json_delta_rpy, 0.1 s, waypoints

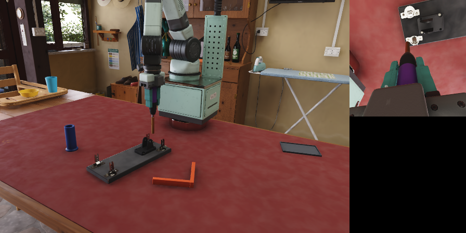R 312 -3 950, -1 0 -100, 99 -17 -1, 30. Camera 1125 572 1240, -82 -47 -33, -51 86 2

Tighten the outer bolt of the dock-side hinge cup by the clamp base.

{"arm": {"position": {"x": 0.0, "y": 0.0, "z": -4.0}, "grip": 0.00}}
